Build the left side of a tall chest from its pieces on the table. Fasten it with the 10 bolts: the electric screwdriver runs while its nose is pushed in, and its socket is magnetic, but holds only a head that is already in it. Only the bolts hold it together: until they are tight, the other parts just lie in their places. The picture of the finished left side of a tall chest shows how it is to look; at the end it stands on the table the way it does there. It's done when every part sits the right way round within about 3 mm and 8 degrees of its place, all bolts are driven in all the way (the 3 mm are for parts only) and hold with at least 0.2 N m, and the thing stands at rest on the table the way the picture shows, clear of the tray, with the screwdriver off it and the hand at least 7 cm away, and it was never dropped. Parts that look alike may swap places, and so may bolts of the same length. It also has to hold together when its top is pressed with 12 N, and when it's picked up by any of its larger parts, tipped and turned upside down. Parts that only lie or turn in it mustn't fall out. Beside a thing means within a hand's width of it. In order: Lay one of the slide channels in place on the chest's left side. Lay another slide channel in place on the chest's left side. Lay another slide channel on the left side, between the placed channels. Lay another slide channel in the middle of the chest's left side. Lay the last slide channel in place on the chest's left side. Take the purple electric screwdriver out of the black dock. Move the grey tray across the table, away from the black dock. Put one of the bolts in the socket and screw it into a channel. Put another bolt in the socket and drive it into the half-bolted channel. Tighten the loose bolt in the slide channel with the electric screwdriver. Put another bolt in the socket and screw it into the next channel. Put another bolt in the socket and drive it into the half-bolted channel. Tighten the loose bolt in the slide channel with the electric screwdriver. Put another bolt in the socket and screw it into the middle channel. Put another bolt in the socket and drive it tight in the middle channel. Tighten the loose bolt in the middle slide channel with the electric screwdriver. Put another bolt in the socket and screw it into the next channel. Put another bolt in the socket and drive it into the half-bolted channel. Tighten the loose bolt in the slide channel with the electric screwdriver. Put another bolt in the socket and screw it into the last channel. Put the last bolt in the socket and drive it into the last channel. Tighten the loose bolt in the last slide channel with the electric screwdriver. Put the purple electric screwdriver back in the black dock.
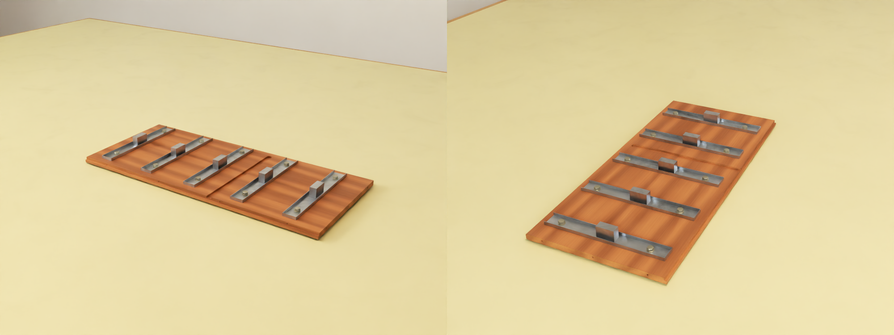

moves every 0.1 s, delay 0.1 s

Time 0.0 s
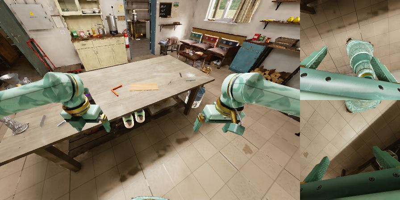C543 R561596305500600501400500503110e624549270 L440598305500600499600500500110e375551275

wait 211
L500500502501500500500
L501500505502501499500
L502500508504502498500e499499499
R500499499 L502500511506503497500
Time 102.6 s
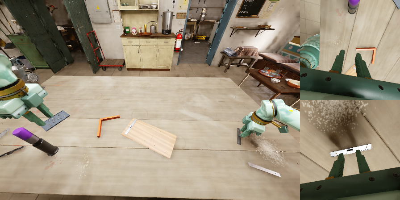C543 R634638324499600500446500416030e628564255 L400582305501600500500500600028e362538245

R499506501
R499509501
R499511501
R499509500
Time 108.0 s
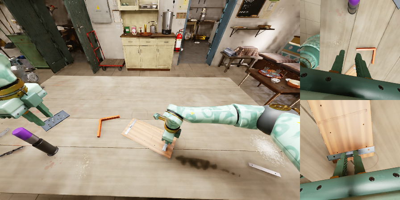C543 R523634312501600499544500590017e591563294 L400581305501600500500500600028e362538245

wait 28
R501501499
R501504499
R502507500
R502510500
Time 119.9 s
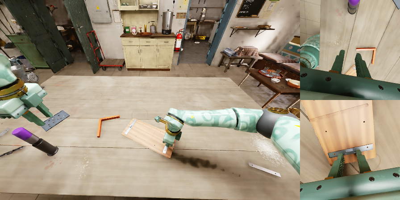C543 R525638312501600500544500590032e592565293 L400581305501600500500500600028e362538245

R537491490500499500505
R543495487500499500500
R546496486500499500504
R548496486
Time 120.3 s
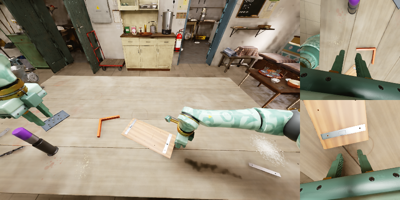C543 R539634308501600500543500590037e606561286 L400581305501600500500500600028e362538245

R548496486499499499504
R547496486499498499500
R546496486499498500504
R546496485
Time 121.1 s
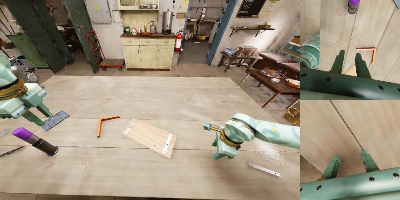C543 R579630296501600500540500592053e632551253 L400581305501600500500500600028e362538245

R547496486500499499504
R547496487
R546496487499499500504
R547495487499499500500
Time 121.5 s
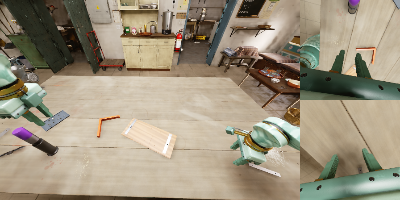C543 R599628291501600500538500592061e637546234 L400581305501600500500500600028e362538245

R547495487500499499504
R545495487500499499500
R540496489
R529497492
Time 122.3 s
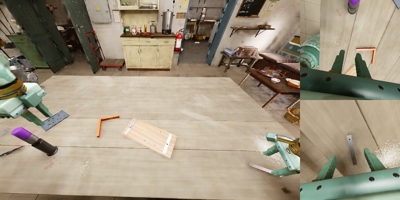C543 R628625282501600499536500593069e637542216 L400581305501600500500500600028e362538244

hold
R499500500500500500497
hold
R500500500
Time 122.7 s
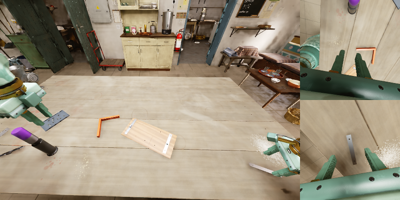C543 R628625282501600499536500593069e637542216 L400581305501600500500500600028e362538244

hold
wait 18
R502501499500500500493
R507504496
R515509493500500500479
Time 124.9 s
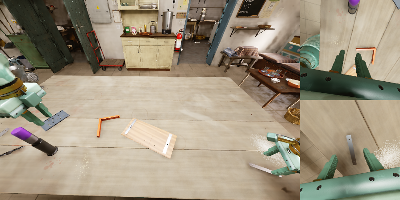C543 R628625282501600499536500593063e637542216 L400581305501600500500500600028e362538244

R525514489500501499500
R531518487500502499488
R529520489
R521518492500501500500
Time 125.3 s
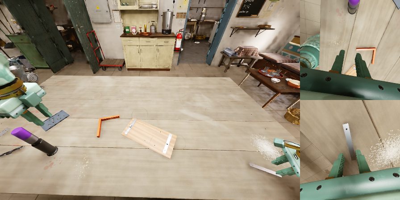C543 R638631279502600499538500593029e637541215 L400581305501600500500500600028e362538244

R511513496
R504507499
R501503500
R500500499500500500503
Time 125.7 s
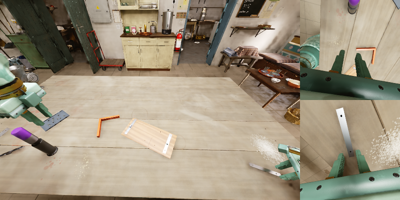C543 R644637277501600499538500592029e637542216 L400581305501600500500500600028e362538244

hold
R500500500500500500495
R500500500
hold
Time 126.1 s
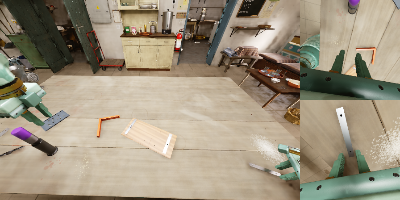C543 R644637277501600499538500592027e637542216 L400581305501600500500500600028e362538244

hold
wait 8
R500503500
R500507500
R500511500
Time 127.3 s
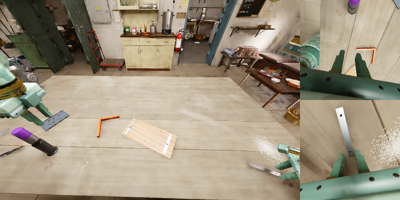C543 R644638277501600499538500592027e637542217 L400581305501600500500500600028e362538244

R500511500
R500510500
R500508499
R500504500
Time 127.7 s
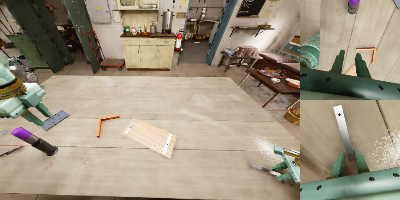C543 R644642277501600499538501592027e637543219 L400581305501600500500500600028e362538244

hold
hold
R500500500500500500472
hold
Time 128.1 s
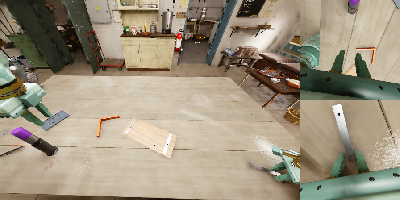C543 R644643277501600499538500592027e637544220 L400581305501600500500500600028e362538244

hold
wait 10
R500499500 L501500500
R500495499 L507502501500500497500
R500489499 L516505502500500492500
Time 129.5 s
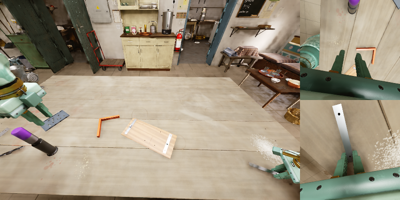C543 R644643277501600499538500592015e637544220 L401581305502600500500500600028e362538245

R497481500500501501500 L530509504500500485500
R492474501500502503500e499498486 L542511506500500479500
R482471504500505507500 L548512507500500475500e501501505
R472471506499508511500 L551512506500500473500
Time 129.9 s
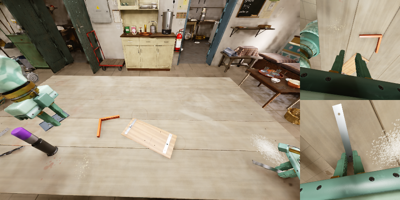C543 R641634277499600499541501591015e637542216 L415585307525597499500501600028e362539246

R462474508498511514500 L552510505500500472500
R455479510498512516500e500504499 L553509505499500472500
R450484511498512517500 L552508506500499472500
R448489511497512517500 L551508506500499472500
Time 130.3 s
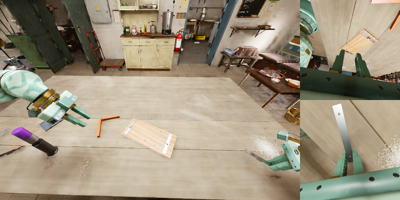C543 R625624281479598499553513584015e637542214 L437589310560580498500502600028e363541250

R447490511496512517500 L550507506500500472500e506510516
R447490511496511517500 L549508507500500472500
R448489511495511518500 L550509507500499473500
R448488511494511518500 L550510506500499473500
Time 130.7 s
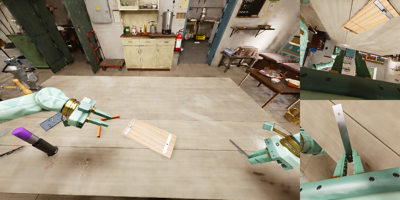C543 R603620285456590499561531573015e637543218 L459593313586551498501503600028e366547258

R447488511494511517500 L548510506500499473500
R446489510493511517500 L546509505500499473500
R447490510492510518500 L543507505500499476500
R448489511492509518500 L539505504500499480500
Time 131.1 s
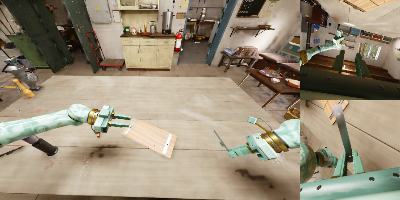C543 R581616290435576499561553559015e638544226 L479597315599515498502503600028e374563267

R447488511492509517500 L533503503500499487500
R446488510491509517500e496504529 L526501501501499494500
R447488510490508517500 L517499499
R448488511490508517500 L509499499
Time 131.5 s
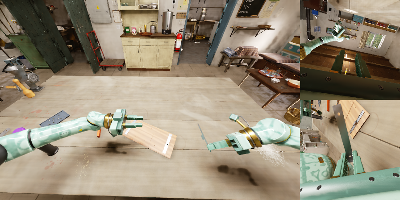C544 R558612295418558499552574543015e637548237 L492599317600500498502502600028e383577272

R448489511489507517500e491512534 L504501499
R449488512489506517500
R449488511489505517500
R449488510489505517500
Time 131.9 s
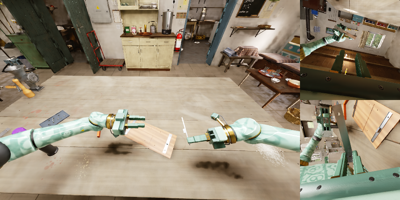C544 R537606299407536499535590526015e633551251 L493598316600500499501502600028e384578272

R451489510488505517500 L500499499
R453490511488504517500
R454490511489503515500e476529526
R455489510490502513500
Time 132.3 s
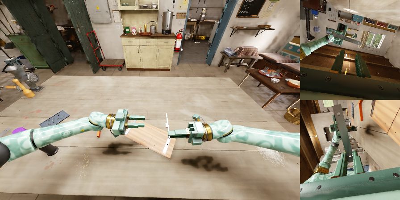C543 R516602303401513499512599508015e625563263 L493598316600500499501502600028e384578272

R461491507493501510500
R470495505496501506500
R480498503
R488499501
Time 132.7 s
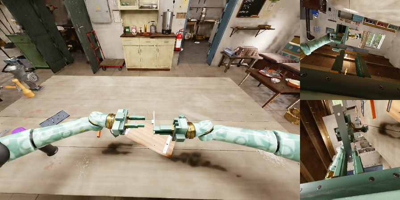C543 R501599306400500499500600499015e615572272 L493598316600500499501502600028e384577272

R494500499
R498500499
hold
hold
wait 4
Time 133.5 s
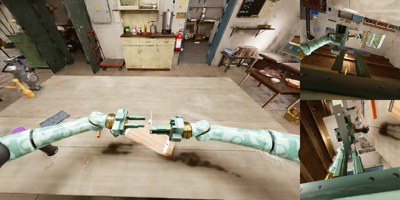C543 R499599306400500500500600499015e613573273 L493598316600500499501502600028e384577272

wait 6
L503500499
L507500500
L511500500
L513499500
L511499499
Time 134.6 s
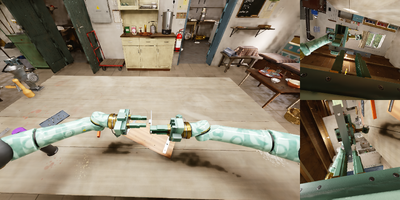C543 R499599306400500500500600499015e613573273 L496598316600500499501502600028e386578273

L508500499e505499505
L505500499
hold
hold
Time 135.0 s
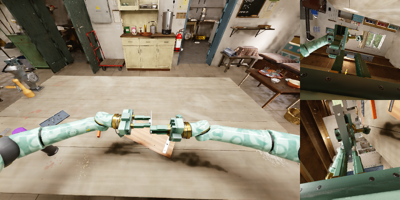C543 R499599306400500500500600499015e613573273 L500598316600500499501502600028e388579275

L500499500500500500472
hold
hold
L500500499
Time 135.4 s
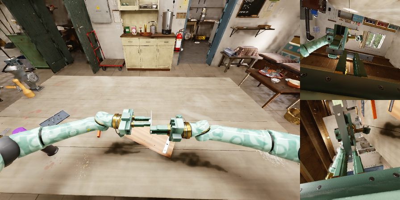C543 R499599306400500500500600499015e613573273 L500598317600500499501502600017e388579276

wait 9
R500499500500500500514
R500499500500500500513
hold
hold
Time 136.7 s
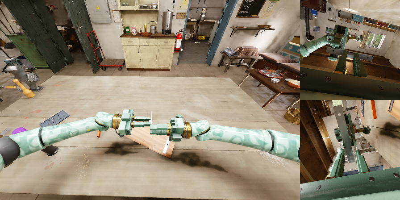C543 R499599306400500500500600499028e613573273 L500598316600500499501502600017e388579275

R501500499
R505500499
R510500499
R517500499
R524499499502500499500 L499499500
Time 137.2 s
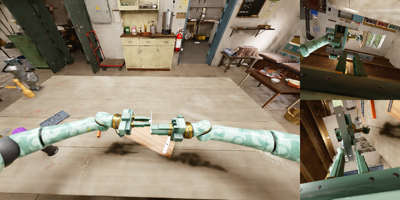C543 R501599306400500500500600499028e614572272 L500598316600500499501502600017e388579275

R531498499506500495500 L496499500
R536496499510499489500 L491500500
R539493498516497483500 L485502500501500503500
R542492497520495479500 L482507502502501508500
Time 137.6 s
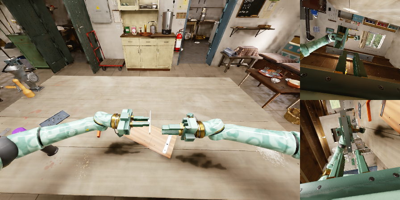C543 R514598306400508500508599507028e622565266 L498598317600500499501502600017e387578275

R545492497522493476500 L485514506505502518500
R548492497523491475500e516458476 L490522509508502528500
R549492497522489475500 L492527511510503535500
R549492497521487475500 L493529512510505539500
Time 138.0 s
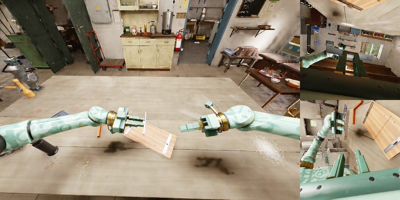C544 R533595305409540499537584539028e631547257 L492605319597524498504496600017e384568278

R549493497519485474500 L492530514510506541500e535426543
R549492498518484474500 L490529515510507542500
R550491498517482475500 L488528514509508542500e565433536
R550490497515480475500 L487526513507509542500e569455528
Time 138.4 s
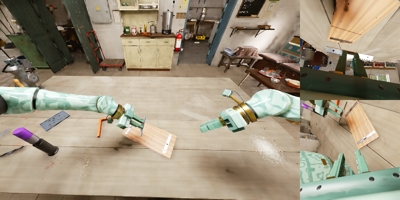C544 R554592304429570499551552568028e635540246 L489618324568573497518487598017e397540294

R551490498513479474500e502492491 L488524513506510541500e566480521
R551489499511478474500 L490522512504509537500e559499515
R551489498509477474500 L493521508503507528500e546510511
R550489498507476475500 L497519504502505518500e531515507
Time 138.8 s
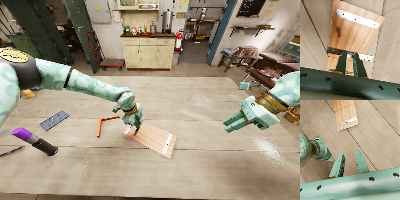C544 R575587303459591499540519590028e636537241 L483629330517599499537495593017e423530304

R549488499505477476500 L499515501500502509500
R544487500503479478500 L501508499
R532490498502484483500 Le499507501
R520493499501490489500 L500501499
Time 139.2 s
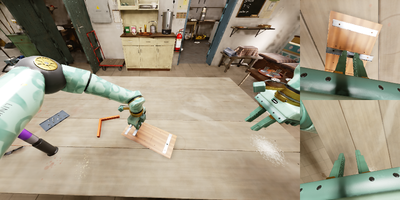C543 R595582303491600499512502599028e636535240 L482635332500600499541501591017e431534305

R509496499500495494500 L500501499
R502498500
hold
hold
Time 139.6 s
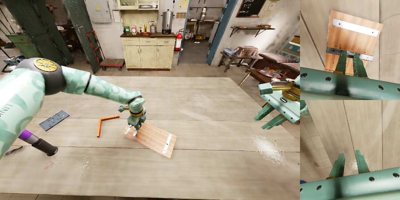C543 R600580302501600500502500600028e636534239 L482635331500600499541500591017e431535305

hold
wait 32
L500501499
L500504499
L500508499e498511500
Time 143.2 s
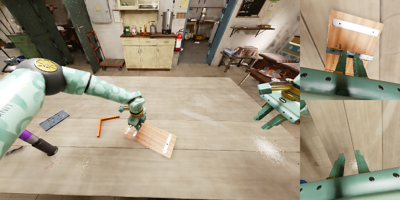C543 R600580303501600500502500600028e636534240 L482636331500600499541501591017e431535306

L500511500
L500512500
L500511499
L500507499
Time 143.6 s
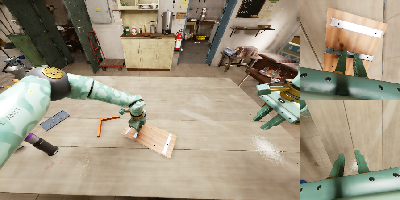C543 R600581303501600500503500600028e636534240 L482641332500600499541501591017e431540306

L500505500
R500499499 L500504500e497507500
hold
L499501500
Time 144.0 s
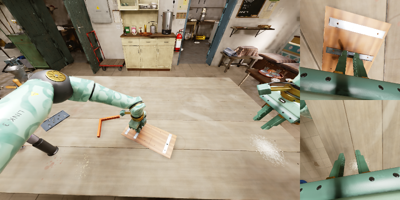C543 R600580303501600500502500600028e636534240 L482643331500600499541500591017e431542306

hold
hold
hold
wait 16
L500500499500501500514
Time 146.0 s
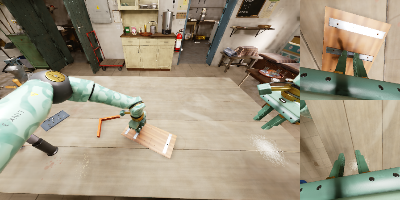C543 R600580303501600500502500600028e636534240 L482643331500600499541500591017e430543306

L500500499500501500511
L500500500500500500500
hold
hold
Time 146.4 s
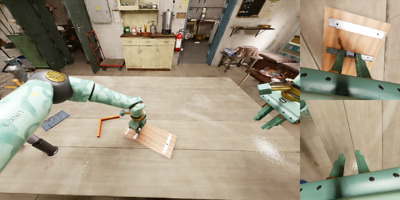C543 R600580303501600500502500600028e636534240 L482643331500600499541501591028e430543306

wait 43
L500496499
L500492499500500500505
L498485498500497500500
L494478497500493500500
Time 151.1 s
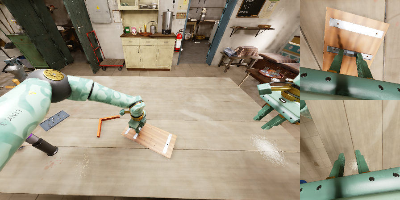C543 R600580303501600500502500600028e636534240 L482641331500600499541500591033e430542306

L485472495500485500500
L476469491500477500507
L470468489500470500500
L468469488500466500506
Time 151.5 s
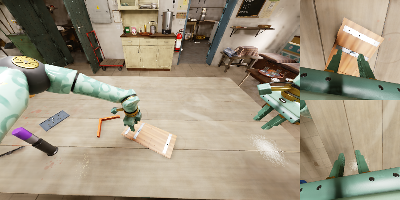C543 R600580303501600500502500600028e636534240 L475629329501600500516500599040e422533304

L466469487499464500500
L464468485499464500506
L463467485499464500500e458485476
L463467486499464501505e457493473
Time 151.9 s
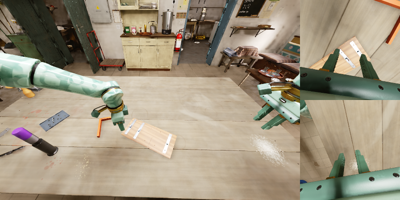C543 R600580303501600500502500600028e636534240 L460615323501600501464500593052e406523297

L464468487499464501500
L465470488499464501506
L466469487499464500500
L465468486499464500505e466501466
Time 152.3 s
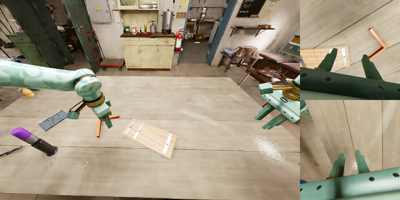C543 R600580302501600500502500600028e636534239 L445601318501600501422500563063e389519284

L465469487499465501500
L466471489499466501500
L474477491499473501500
L482483493500481501500
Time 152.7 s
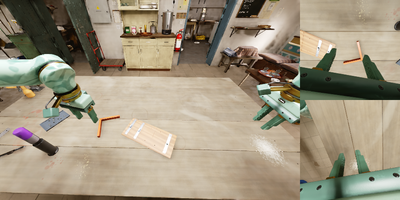C543 R600581303501600500503500600028e636534240 L431589313501600501402501518068e376520270

L490490496500490501500
L496496498499496500505
L499499500499499500500
L500500500500500501497
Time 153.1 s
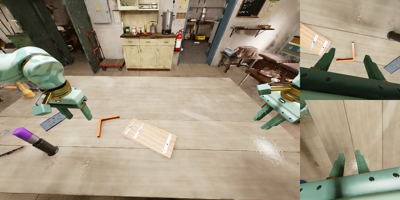C543 R600581303501600500502500600028e636534240 L427586312501600500400501504073e373520264

hold
L500500499500500500500
hold
hold
